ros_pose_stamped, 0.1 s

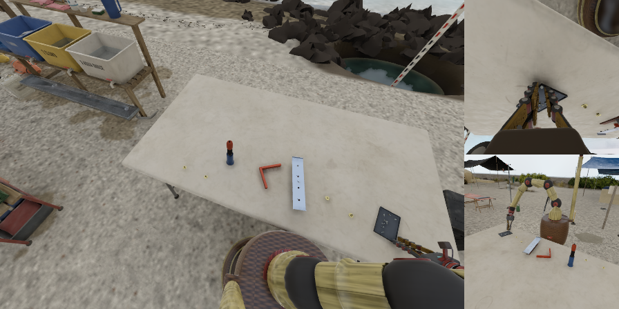R 244 -553 31, 53 12 -84, -21 98 0, 14. Base. Camera 40 194 935, 53 9 -85, 16 -99 0
pose: {position: {x: 0.2441, y: -0.5525, z: 0.0312}, orientation: {x: -0.102, y: 0.954, z: 0.032, w: 0.282}}
gripper: {position: 0.0136}
base: {forward: 0.0000, left: 0.0000, turn_left: 0.000}

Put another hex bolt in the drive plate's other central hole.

pose: {position: {x: 0.2448, y: -0.5513, z: 0.0276}, orientation: {x: -0.100, y: 0.952, z: 0.032, w: 0.286}}
